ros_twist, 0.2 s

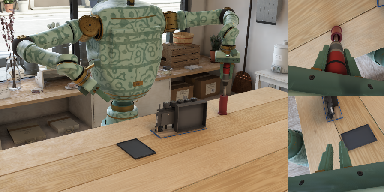R 432 -329 197, 13 69 -71, 98 -18 1, 14. L 448 315 195, 1 1 -100, -65 -76 -1, 31. Base. Camera 1655 -979 680, -78 53 -32, 56 83 1

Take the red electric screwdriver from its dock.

right_twist: {linear: {x: 0.000, y: 0.000, z: 0.000}, angular: {x: 0.00, y: 0.00, z: 0.00}}
right_gripper: {position: 0.014}
left_twist: {linear: {x: 0.000, y: -0.039, z: 0.192}, angular: {x: 0.00, y: 0.00, z: 0.00}}
left_gripper: {position: 0.000}
cmd_vel: {linear: {x: 0.000, y: 0.000}, angular: {z: 0.00}}
